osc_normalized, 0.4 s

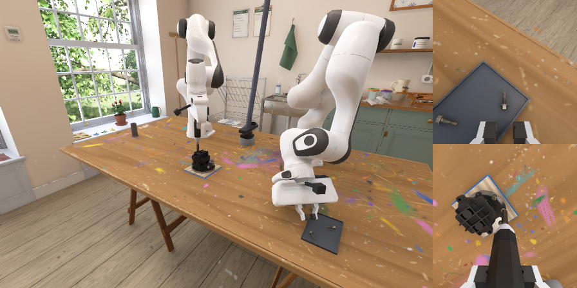R 400 -72 972, -1 -1 -100, -62 -78 1, 30. L 555 482 811, 55 45 -71, 63 -77 0, 16. Camera 1137 532 1252, -77 -52 -37, -56 83 0

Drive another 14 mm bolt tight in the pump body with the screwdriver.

[0.008, 0.016, -0.058, 0.019, -0.005, 0.000, 1.00, 0.000, 0.001, 0.000, 0.000, 0.000, 0.000, 0.60]
